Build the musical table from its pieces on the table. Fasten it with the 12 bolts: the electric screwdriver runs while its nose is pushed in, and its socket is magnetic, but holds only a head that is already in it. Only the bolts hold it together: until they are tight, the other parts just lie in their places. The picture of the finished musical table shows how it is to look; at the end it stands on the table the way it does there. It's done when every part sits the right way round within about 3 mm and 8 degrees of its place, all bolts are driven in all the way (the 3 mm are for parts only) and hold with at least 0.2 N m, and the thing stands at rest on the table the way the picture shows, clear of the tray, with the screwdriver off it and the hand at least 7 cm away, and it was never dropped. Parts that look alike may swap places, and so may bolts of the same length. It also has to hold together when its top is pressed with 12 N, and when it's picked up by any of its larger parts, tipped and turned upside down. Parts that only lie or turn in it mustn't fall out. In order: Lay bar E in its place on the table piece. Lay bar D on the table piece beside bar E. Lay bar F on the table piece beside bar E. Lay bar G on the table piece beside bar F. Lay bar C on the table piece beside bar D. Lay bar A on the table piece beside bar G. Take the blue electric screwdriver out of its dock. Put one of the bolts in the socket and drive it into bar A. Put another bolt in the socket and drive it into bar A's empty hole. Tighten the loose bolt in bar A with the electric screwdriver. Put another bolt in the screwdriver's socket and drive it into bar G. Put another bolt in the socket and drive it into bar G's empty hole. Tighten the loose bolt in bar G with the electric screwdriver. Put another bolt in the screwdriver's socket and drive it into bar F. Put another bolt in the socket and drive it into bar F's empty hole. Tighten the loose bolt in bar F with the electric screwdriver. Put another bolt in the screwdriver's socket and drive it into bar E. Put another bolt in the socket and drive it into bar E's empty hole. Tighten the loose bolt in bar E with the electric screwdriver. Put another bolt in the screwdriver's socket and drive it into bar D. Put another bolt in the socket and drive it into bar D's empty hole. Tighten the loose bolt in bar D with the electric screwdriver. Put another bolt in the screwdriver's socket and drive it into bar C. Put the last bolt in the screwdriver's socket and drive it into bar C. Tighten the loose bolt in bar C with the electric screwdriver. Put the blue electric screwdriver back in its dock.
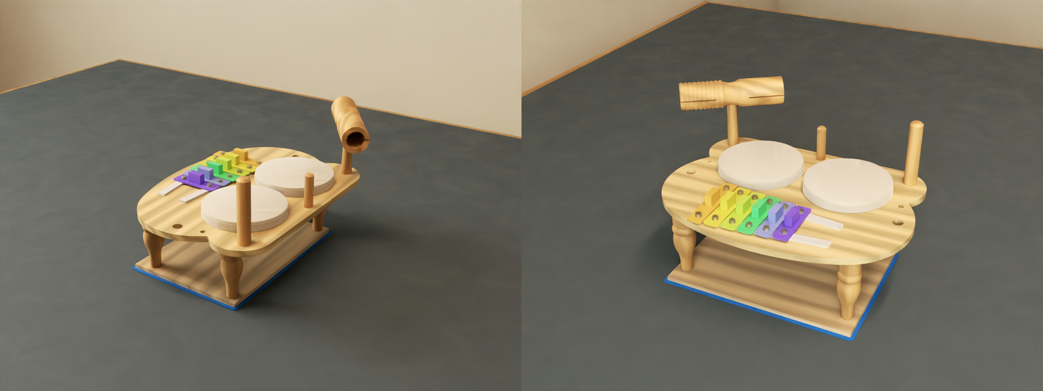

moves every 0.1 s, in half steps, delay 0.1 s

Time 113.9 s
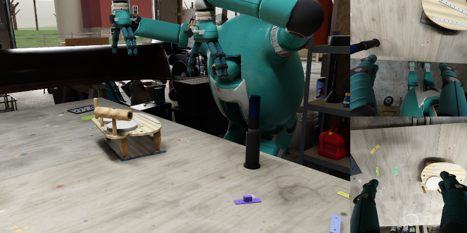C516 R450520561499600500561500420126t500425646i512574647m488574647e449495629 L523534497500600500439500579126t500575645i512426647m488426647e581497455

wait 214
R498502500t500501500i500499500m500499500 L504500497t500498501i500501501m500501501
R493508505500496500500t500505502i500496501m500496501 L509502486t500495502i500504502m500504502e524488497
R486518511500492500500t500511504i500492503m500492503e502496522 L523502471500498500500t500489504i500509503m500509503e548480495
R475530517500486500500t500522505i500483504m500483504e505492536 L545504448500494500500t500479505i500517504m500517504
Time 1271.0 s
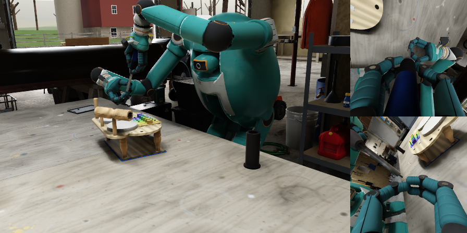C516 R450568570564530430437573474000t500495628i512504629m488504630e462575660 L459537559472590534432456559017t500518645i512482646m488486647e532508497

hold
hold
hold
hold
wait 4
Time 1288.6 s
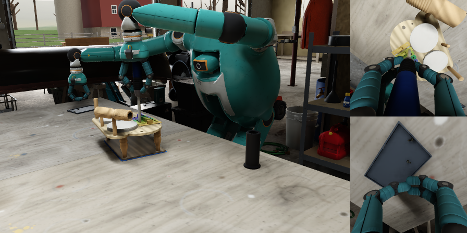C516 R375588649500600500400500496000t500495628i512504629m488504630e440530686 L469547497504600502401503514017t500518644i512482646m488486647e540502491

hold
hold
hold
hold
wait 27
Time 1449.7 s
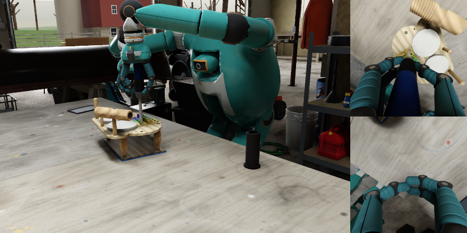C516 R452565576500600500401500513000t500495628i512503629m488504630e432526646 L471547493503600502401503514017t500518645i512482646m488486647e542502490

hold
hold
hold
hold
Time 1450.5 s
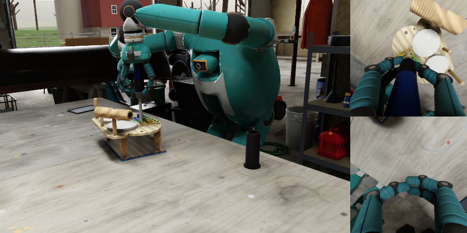C516 R452565576500600500401500513000t500495628i512503629m488504630e432526646 L471547493503600502401503514017t500518645i512482646m488486647e542502490

hold
hold
hold
hold
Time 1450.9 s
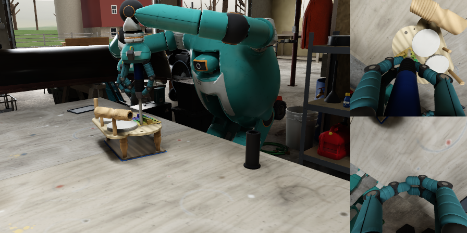C516 R452565576500600500401500513000t500495628i512503629m488504630e432526646 L471547493503600502401503514017t500518645i512482646m488486647e542502490

hold
hold
hold
hold
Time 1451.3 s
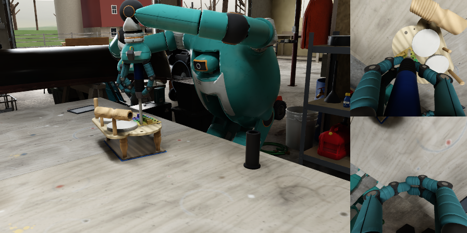C516 R452565576500600500401500513000t500495628i512503629m488504630e432526646 L471547493503600502401503514017t500518645i512482646m488486647e542502490

hold
hold
hold
hold
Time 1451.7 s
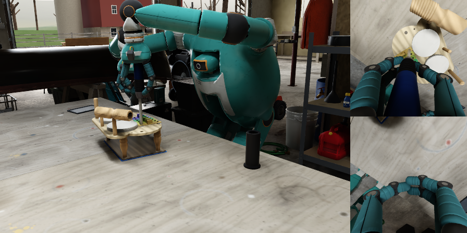C516 R452565576500600500401500513000t500495628i512503629m488504630e432526646 L471547493503600502401503514017t500518645i512482646m488486647e542502490

hold
L500494500
L500486500
L507476503
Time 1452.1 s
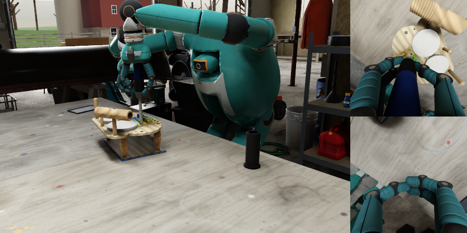C516 R452565576500600500401500513000t500495628i512503629m488504630e432526646 L471547493504600502401503514017t500518645i512482646m488486647e542502490

L516472509
L532480518e530474486
L550490527502502498500
L552504526
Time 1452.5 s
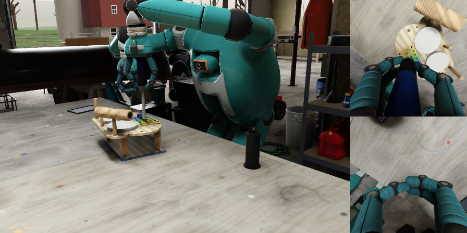C516 R452566576500600500401500513000t500495628i512503629m488504630e432526646 L478542497504600502401504515017t500518645i512482646m488486647e548498487

L540516519
L523520512
L507514505
L500508500
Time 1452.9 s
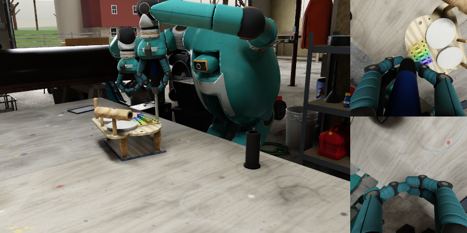C516 R452565576500600500401500513000t500495628i512503629m488504630e432526646 L483546499504600503401504515017t500518645i512482646m488486647e553500485

L498504498
L500502498
hold
L502502500
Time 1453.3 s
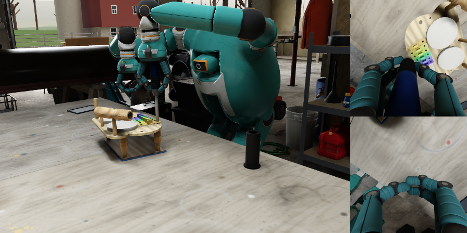C516 R452565576500600500401500513000t500495628i512503629m488504630e432526646 L483547499505600503401504515017t500518645i512482646m488486647e553500485

L502500502
L500500502
L498500502
hold
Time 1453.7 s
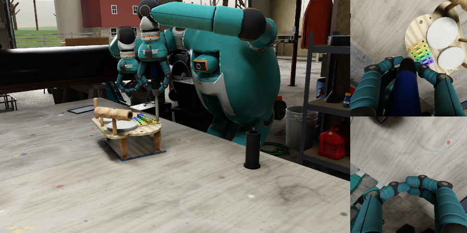C516 R452565576500600500401500513000t500495628i512503629m488504630e432526646 L483547499504600503401504515017t500518645i512482646m488486647e553500485

L498500500
hold
L500498498
L500498498
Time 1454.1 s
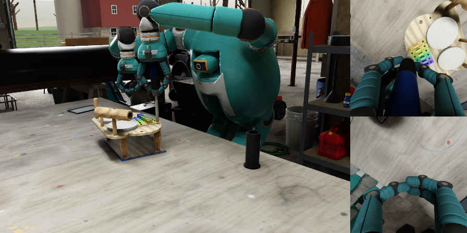C516 R452565576500600500401500513000t500495628i512503629m488504630e432526646 L483547499505600503401504515017t500518645i512482646m488486647e553500485

L502500498
L502504500
L500508502
L500512502
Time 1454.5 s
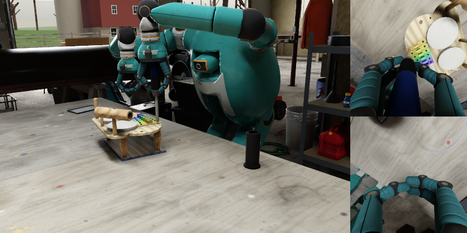C516 R452565576500600499401500513000t500495628i512503629m488504630e432526646 L483547499504600503401504515017t500517645i512482646m488486647e553501485

L500512502
L500510500500500500500
hold
L500508500
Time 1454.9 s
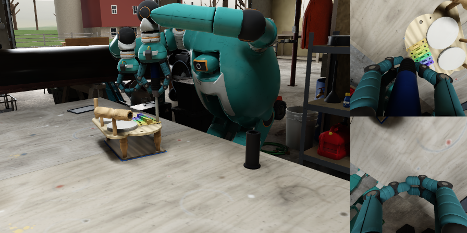C516 R452565576500600500401500513000t500495628i512503629m488504630e432526646 L483548499504600502401504515017t500517644i512482646m488486647e553501485

hold
hold
hold
L500508502
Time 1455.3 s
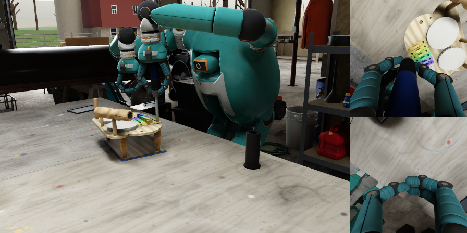C516 R452565576500600500401500513000t500495628i512503629m488504630e432526646 L483548499504600503401504515017t500517644i512482646m488486647e553501485

hold
hold
hold
hold
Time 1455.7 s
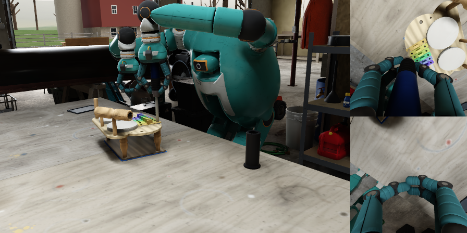C516 R452565576500600500401500513000t500495628i512503629m488504630e432526646 L483548499504600502401504514017t500518645i512482646m488486647e554501485

hold
L498510500
hold
hold
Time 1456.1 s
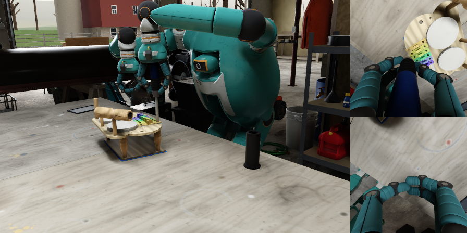C516 R452565576500600500401500513000t500495628i512503629m488504630e432526646 L483548499504600502401504515017t500517644i512482646m488486647e553501485

hold
L500506500
L502502500
L502500500
L500498500
hold
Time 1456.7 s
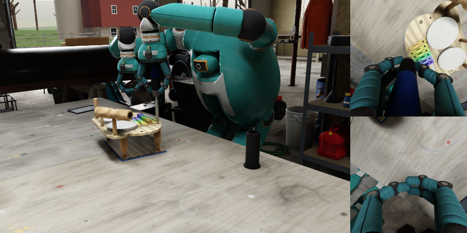C516 R452565576500600500401500513000t500495628i512503629m488504630e432526646 L483547499504600503401504515017t500518645i512482646m488486647e553501485

L500500502
hold
hold
hold
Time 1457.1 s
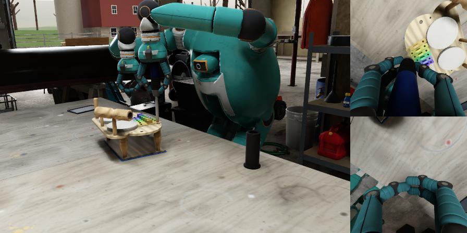C516 R452565576500600500401500513000t500495628i512503629m488504630e432526646 L483547499504600502401504515017t500518645i512482646m488486647e553501485

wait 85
L500498500
L500496498
L500490500
L500482500
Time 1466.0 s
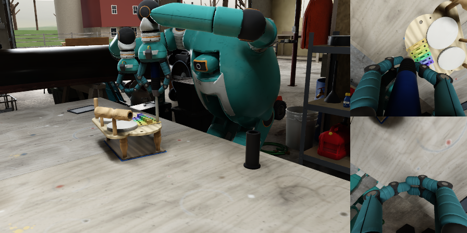C516 R452565576500600500401500513000t500495628i512503629m488504630e432526646 L483547499504600503401504515017t500518645i512482646m488486647e553500485

L500470500
L500466500
L500462500e499474504
L500462500
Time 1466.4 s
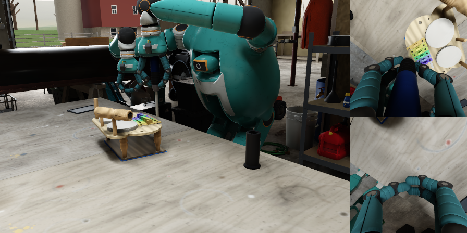C516 R452565576500600500401500513000t500495628i512503629m488504630e432526646 L483540499504600503401504515017t500518645i512482646m488486647e553497485

L502472500e503472504
Re500492500 L502486500
L500492500
hold
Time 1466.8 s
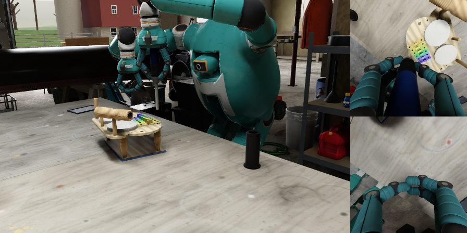C516 R452565576500600500401500513000t500495628i512503629m488504630e432524646 L484536499504600503401504515017t500518645i512482646m488486647e553492486

hold
R500500500
hold
hold
hold
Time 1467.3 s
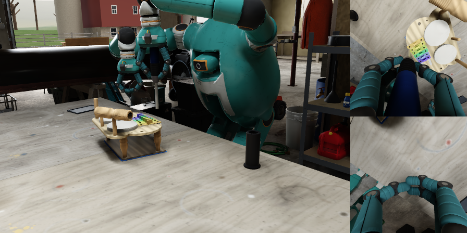C516 R452565576500600500401500513000t500495628i512503629m488504630e432525647 L483536499504600503401504515017t500518645i512482646m488486647e553492486

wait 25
L502498500
L511498494
L524498487
L546500477
L566502464
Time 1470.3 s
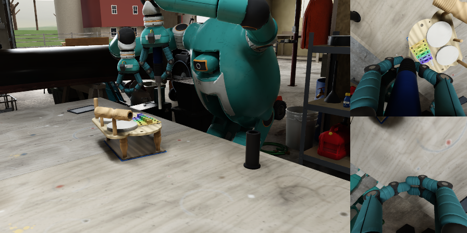C516 R452566576500600499401500513000t500495628i512503629m488504630e432525647 L489536496504600503401504515017t500518645i512482646m488486647e559492484

L577502458
L579502456
L583502457
L588502458
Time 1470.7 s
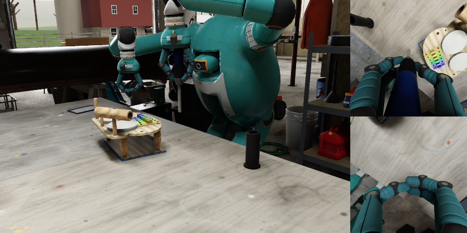C516 R452565576500600499401500513000t500495628i512503629m488504630e432525647 L506537487504600503401504515017t500518645i512482646m488486647e577492480

L588502458
L585502457
L587498454
L588496452
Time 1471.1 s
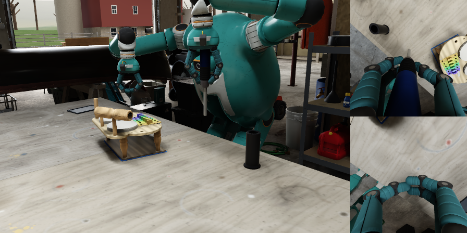C516 R452565576500600499401500513000t500495628i512503629m488504630e432525647 L528537476504600503401504515017t500518645i512482646m488486647e597491482

L587496454
L584498459
L582498459
L579498458
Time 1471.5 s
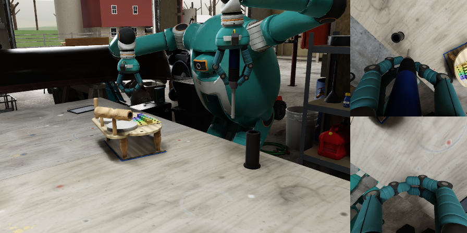C516 R452565576500600499401500513000t500495628i512503629m488504630e432525647 L544537467504600503401504515017t500518645i512482646m488486647e613488487

L561500468
L537502480
L515500491
L504498497
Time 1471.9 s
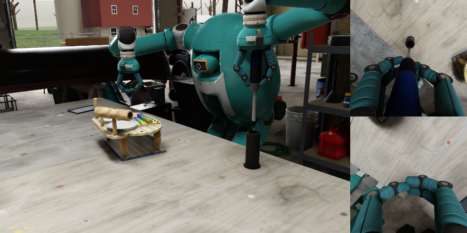C516 R452565576500600500401500513000t500495628i512503629m488504630e432525647 L554538462504600503401504515017t500518645i512482646m488486647e619486491

hold
hold
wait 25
L500500498
L497504495
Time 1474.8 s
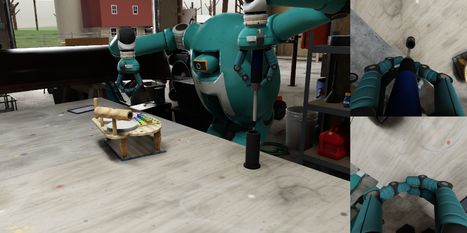C516 R452565576500600500401500513000t500495628i512503629m488504630e432525647 L554538462504600503401504515017t500518645i512482646m488486647e619486490

L496510491
L495520487
L495532487
L496546491
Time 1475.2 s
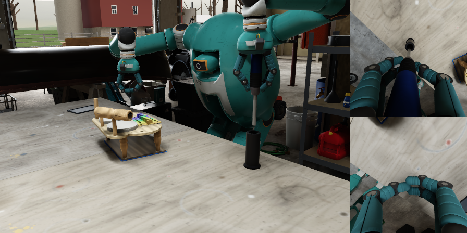C516 R452565576500600500401500513000t500495628i512503629m488504630e432525647 L552544459504600503401504515017t500518645i512482646m488486647e618487489

L497554496
L498558500
L500560500
L500556500
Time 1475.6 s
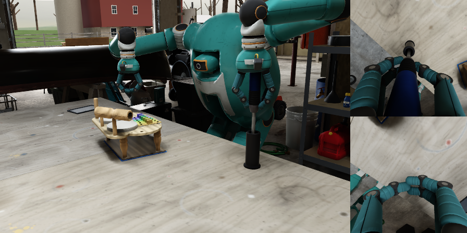C516 R452565576500600500401500513000t500495628i512503629m488504630e432525647 L552556459505600503401504515017t500518645i512482646m488486647e617489488

L498550500
L498540502
L498528502
L500520502
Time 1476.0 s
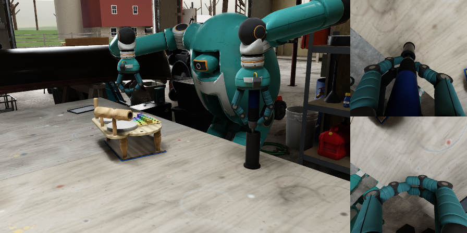C516 R452565576500600500401500513000t500495628i512503629m488504630e432525647 L552565459504600503401504515017t500518645i512482646m488486647e616491487

L500518502
L500512500
L498506498
L498504500
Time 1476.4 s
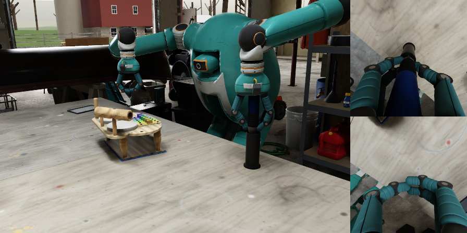C516 R452565576500600500401500513000t500495628i512503629m488504630e432525647 L552568459505600503401504515017t500517645i512482646m488486647e616492487

L498502500
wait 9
Lt500479490i500523489m500511496
Lt500492497i500509497m500504499
Lt500501500i500499500m500499500
Lt500502500i500498500m500498500
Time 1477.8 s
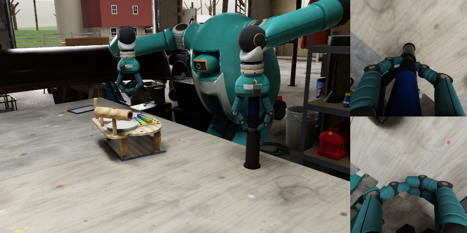C516 R452565576500600500401500513000t500495628i512503629m488504630e432525647 L552568459505600503401504515019t500519645i512480646m488485647e615492487

L498500500t500503500i500498500m500497500
Lt500504500i500497500m500497500
Lt500511500i500490500m500485499
Lt500519500i500479499m500475498
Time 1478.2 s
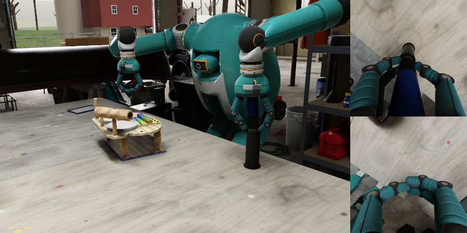C516 R452565576500600500401500513000t500495628i512503629m488504630e432525647 L552568459504600503401504515030t500524645i512475646m488479647e615492487

L500500500i500482500m500478499
Lt500510500i500491500m500489499
Li500499500m500498500
Li500502500
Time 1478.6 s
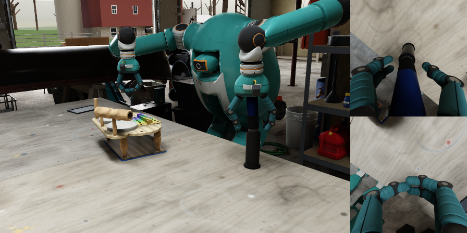C516 R452565576500600500401500513000t500495628i512503629m488504630e432525647 L552568459504600503401504515062t500539645i512460646m488460646e615492487

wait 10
L500498500
L500490500
L500476500
L500454500
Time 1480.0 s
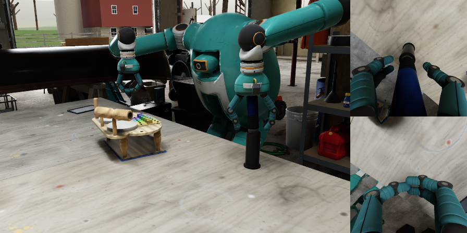C516 R452565576500600500401500513000t500495628i512503629m488504630e432525647 L552565459504600503401504515062t500539645i512461646m488460646e616491487

L502436500
L502424500
L500420502
L498420502
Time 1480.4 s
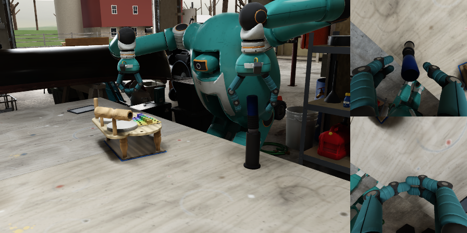C516 R452565576500600500401500513000t500495628i512503629m488504630e432525647 L552550459504600502401504515062t500540645i512461646m488460646e617488489

L500426498
L500442498
L502462498
L502482498500500500500
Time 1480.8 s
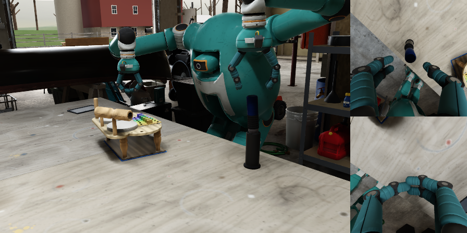C516 R452565576500600500401500513000t500495628i512503629m488504630e432525647 L552537459504600503401504515062t500540645i512461646m488460646e617487489

hold
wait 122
Ri500501500
Rt500496500i500506501m500504500
Rt500487502i500514501m500513501
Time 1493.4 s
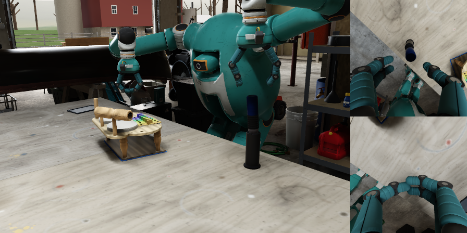C516 R452565576500600500401500513000t500494628i512504629m488504630e432525647 L552536458504600502401504515062t500540645i512461646m488460646e617487489

Rt500482502i500518501m500516500
Rt500485502i500515501m500515501
hold
Ri500504500
